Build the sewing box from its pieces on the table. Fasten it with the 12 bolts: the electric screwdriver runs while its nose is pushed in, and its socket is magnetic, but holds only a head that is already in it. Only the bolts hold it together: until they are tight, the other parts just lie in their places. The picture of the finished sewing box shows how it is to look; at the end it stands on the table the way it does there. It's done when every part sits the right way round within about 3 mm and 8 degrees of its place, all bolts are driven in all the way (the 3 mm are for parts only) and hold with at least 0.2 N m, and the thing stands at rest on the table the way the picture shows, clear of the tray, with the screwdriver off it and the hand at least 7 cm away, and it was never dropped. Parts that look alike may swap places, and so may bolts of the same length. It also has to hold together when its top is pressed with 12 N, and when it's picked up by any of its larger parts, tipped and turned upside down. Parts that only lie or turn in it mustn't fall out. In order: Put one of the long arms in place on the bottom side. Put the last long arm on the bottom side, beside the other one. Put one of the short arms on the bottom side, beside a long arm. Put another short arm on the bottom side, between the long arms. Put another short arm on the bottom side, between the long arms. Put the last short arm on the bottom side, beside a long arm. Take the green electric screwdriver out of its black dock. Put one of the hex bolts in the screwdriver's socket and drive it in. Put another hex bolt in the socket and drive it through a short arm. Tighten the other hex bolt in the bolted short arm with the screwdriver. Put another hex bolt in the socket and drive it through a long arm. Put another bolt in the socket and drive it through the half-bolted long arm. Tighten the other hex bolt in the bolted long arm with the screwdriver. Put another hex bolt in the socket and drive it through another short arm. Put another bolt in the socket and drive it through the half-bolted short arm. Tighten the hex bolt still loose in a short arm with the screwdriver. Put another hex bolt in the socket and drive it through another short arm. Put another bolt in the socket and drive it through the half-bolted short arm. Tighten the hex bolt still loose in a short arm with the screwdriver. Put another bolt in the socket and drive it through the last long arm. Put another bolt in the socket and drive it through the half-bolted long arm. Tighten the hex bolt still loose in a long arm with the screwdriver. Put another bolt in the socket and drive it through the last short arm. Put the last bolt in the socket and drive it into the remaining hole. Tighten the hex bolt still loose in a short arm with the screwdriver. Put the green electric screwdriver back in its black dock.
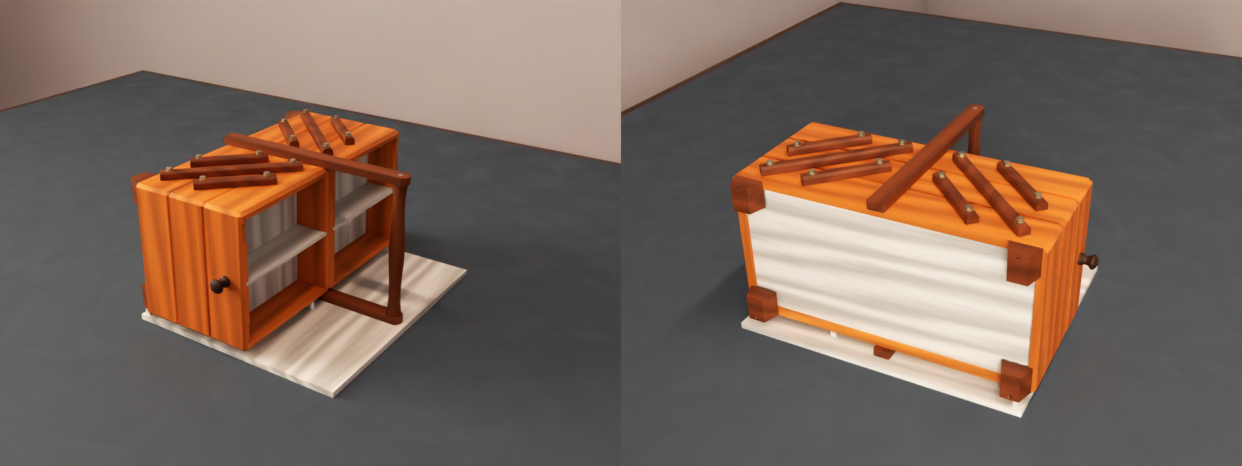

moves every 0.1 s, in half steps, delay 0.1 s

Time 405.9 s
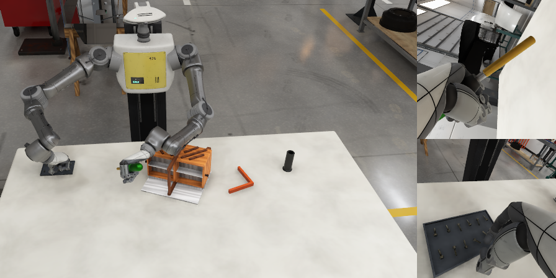C536 R339826617479598507568509573000t518539622i519562623m507547578r489543570e304755671 L433785554495575434586537535000t522436615i522459573m506460574r490464568e503766667

R498512526500484500500t500501500m500500498r500501498
R499510516500490498500i500499500m500500498r500501498
R499510508t500501499i500499500
R500506504t500500501i500501501m500500502r500499504
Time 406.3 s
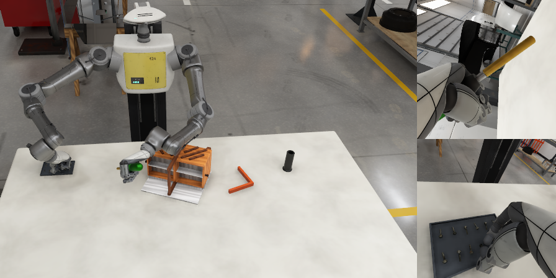C536 R338829620479598505562509578000t518540622i519560623m507548575r489544567e303754672 L433785554495574433586537535000t522436615i522459573m506460574r490464568e503766667

hold
Rt500500501
Rm499500502 Li500492487
hold
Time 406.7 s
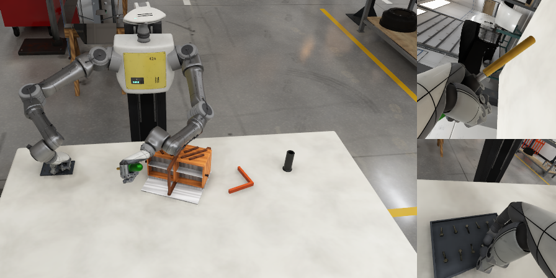C536 R338829620479598505562509578000t518540623i519562624m506547579r489543571e303754672 L433785554495574433586537535000t522436615i521459573m506460574r490464568e503766667

R502498502m500500502
Lm500492487
Rm500500501
R502500504
hold
R502500502
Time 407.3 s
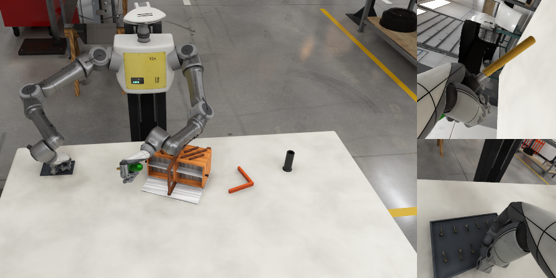C536 R338830620479598505562509578000t518540623i519562624m507547580r489543571e303755672 L433785554495574433586537535000t522436615i521459573m506461573r490464568e503766667

hold
Rt501504499i500497500
Rt501506500i500496501 Lr499490491
hold
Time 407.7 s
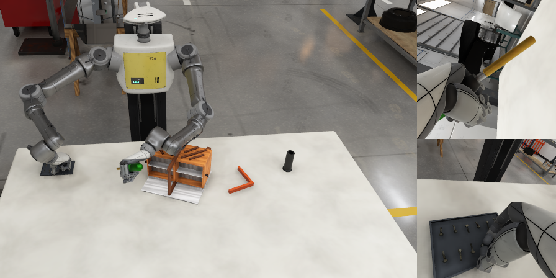C536 R338830620479598505562509578000t518543622i519559624m507547580r489543571e303755672 L433785554495574433586537535000t522436615i521459573m506461573r490464567e503766667

R502500502i500496500
Rt500503499i500497499m500500499r500500499 Li501492487
R500500502t501504498i501496498m500500497r500500497
Rt501505498i501496498m500500496
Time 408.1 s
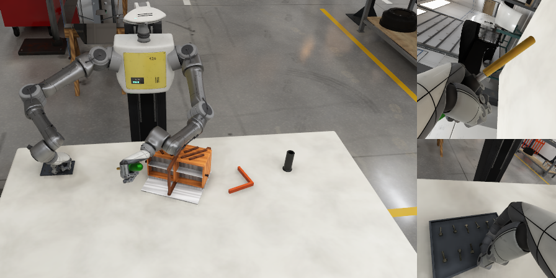C536 R338830620479598505562509578000t519545623i519557624m507547579r489543570e303755672 L433785554495574433586537535000t522436615i522459573m506461573r490464567e503766667

Rr500500497
R502498504m500500497r500500497 Lm499491488
Rm500500497r500500497
Rm500500497r500500497
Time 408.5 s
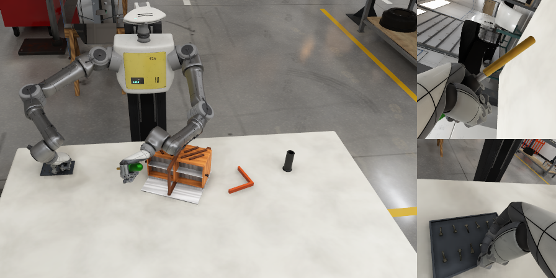C536 R338830620479598505562509578000t519546623i520557624m507547575r489543566e303755672 L433785554495574433586537535000t522436615i522459573m505461573r490464567e503766667

Rm500500497r500501498e512542503
Rt500504499i500497499 Lm500491488r500489491
Rr500501500
Rt500503499m500500501
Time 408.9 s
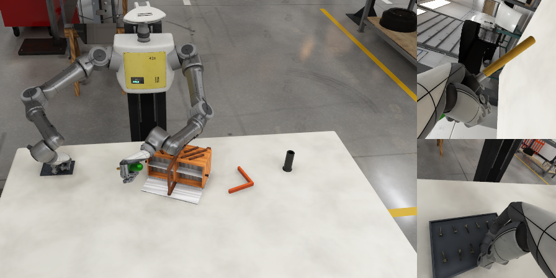C536 R338830620479598505562509578000t519546623i519557624m507547572r489544564e303759673 L433785554495574433586537535000t522436615i522459573m506460573r490464567e502766667

hold
Rm500500502r500500501
Lm500491488r499489491
hold
Rm500500501r500500501
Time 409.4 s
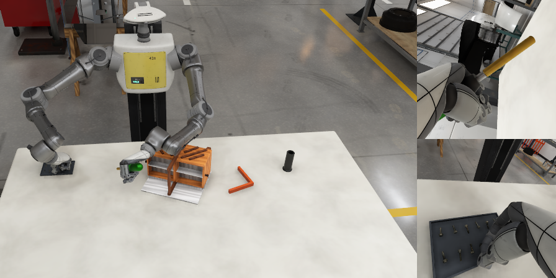C536 R338830620479598505562509578000t519546623i519557624m507547574r489544566e304759673 L433785554495574433586537535000t522436615i522459573m506460573r490464567e502766667

Ri500498499
R500498502m500500501
R500496502e505492492 Lr498489491
R504490502500504502500
R510482501500510504500e505482488
R524476494499526508500
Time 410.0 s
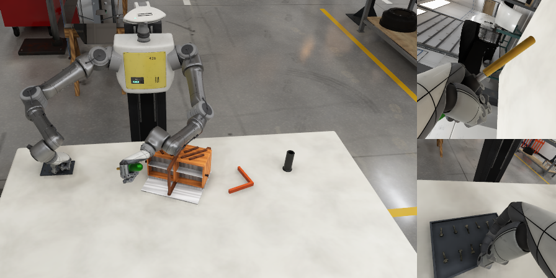C536 R339829620478597506563510577000t519546623i519557624m507547574r489544566e303756672 L433785554495575434586537535000t522436615i522459573m506460573r490464567e502766667

R537476488501542512500
R545476485503552514500 Lm501491488
R547476483505556514500
R547478481505558514500
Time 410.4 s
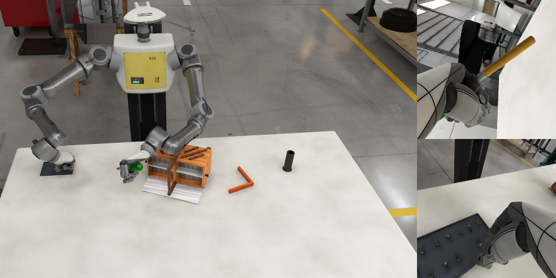C536 R347824617472594518586517548000t519546623i519557624m507547574r489544566e306755669 L433785554495574433586537535000t522436615i522459573m506460573r490464567e503766667

R547482481507560514500e519494479
R545486483509560515500
R545486481509560513500 Lm500491488r499489492
R545486481511560511500
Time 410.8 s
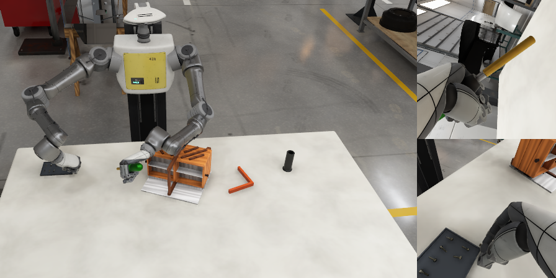C536 R356820612474589538597525507000t519546623i519557624m507547574r489544566e309754666 L433785554495574433586537535000t522436615i522459573m506460573r490464567e503767667

R543486481513560509500
R543486481514560507500
R543486483514558507500
R541486485516558505500
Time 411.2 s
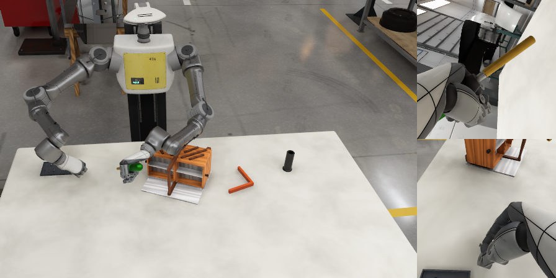C536 R365818609487583554591532472000t519546623i519557624m507547574r489544566e311754664 L433785554495574433586537535000t522436615i522459573m506460574r490464568e503767667

R541486485516560503500
R539486485516560501500
R539488487516560499500
R537488488514560497500
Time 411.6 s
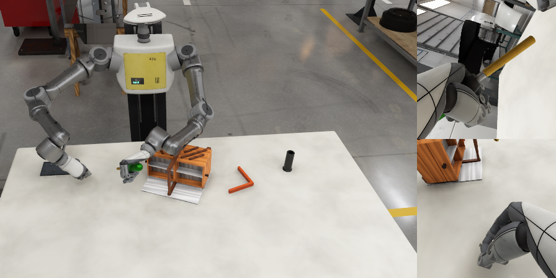C536 R375815606513575565570540441000t519546623i519557624m507547574r489544566e310754665 L433785554495574433586537535000t522436615i522459573m506460574r490464568e503767667

R537488488514562495500
R537488488515560491500 L502494504r499489491
R541488489515560489500 L502492504
R541488491513560489500 L502486504m499491488
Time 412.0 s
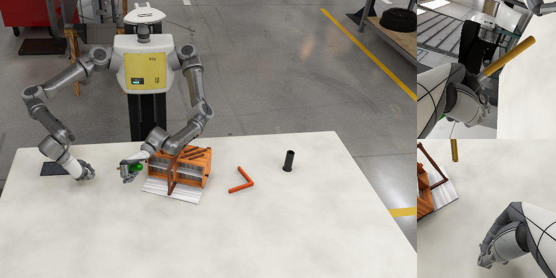C536 R386812602549564559536547419000t519546623i519557624m507547574r489544566e306754669 L433784554495575434586537535000t522436615i522459573m506460574r490464568e503766667

R541486491511562489500 L502480504i500493486
R541488493511562487500t500502499 L502478504
R542488495509560487500 L504476504
R544490495507560484500 L508470497
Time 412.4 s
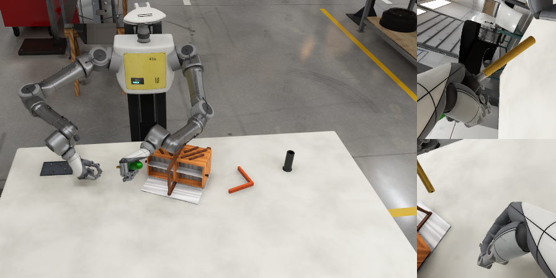C536 R397809599577554536502553415000t519546623i519557624m507547574r489544566e301754674 L433781554495575434586537535000t522436616i521459573m505460574r490464567e503764667

R542490495505560484500 L515462487m500491488
R542490497503558484500 L524458475
R544490501501552484500 L530454468498498500500
R532490500499538486500t500503499 L524464475498498502500
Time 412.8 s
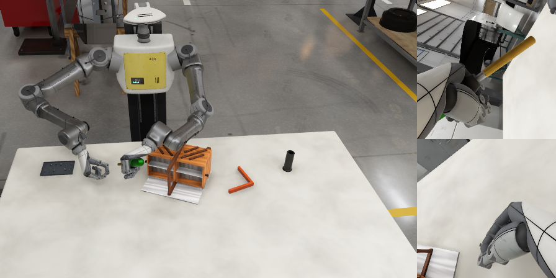C536 R406807595589545506476558422000t519546623i519557624m507547574r489544566e301763677 L437774549495575434586537535000t522436616i521459573m506460574r490464567e501758664

R516492501499522492500t500503499 L515478489
R508496503498510496500 L506488498m501491488
R504498502 L504492502
hold
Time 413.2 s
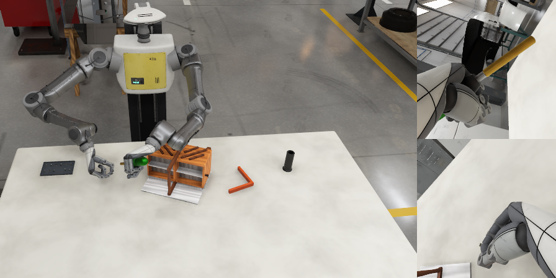C536 R409805594591540492468559426000t519546623i519557624m507547574r489544566e302769678 L440770545494574433586538535000t522436616i521459573m506460574r490464567e500757664

L502496504
hold
Li501492487
hold
hold
hold
Lm500491488
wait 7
Lm499491488
hold
hold
hold
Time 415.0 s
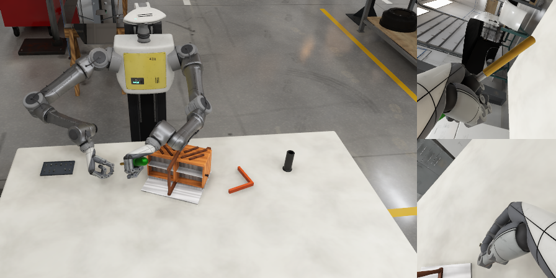C536 R409805594591540492468559426000t519546623i519557624m507547574r489544566e302769678 L440770545494574433585538535000t522436616i522459573m506460574r490464567e500757664

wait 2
Lm500491488
hold
R502496502 L502496506
R504492500 L499500508
R506488496 L497506510
R511478491 L493518516
R515470487 L488530523m501491488
